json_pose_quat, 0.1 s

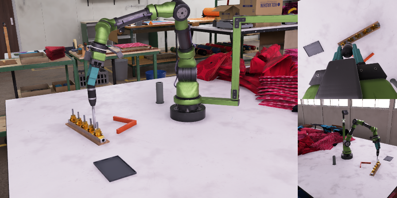R 352 -302 244, 21 -25 -94, -76 -65 0, 33. Camera 1451 399 540, -89 -36 -29, -37 93 -4
{"arm": {"position": [0.352, -0.302, 0.244], "rotation": [0.072, 0.896, -0.411, 0.153], "gripper": 0.033}}

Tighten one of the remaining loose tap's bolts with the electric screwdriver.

{"arm": {"position": [0.365, -0.296, 0.257], "gripper": 0.000}}
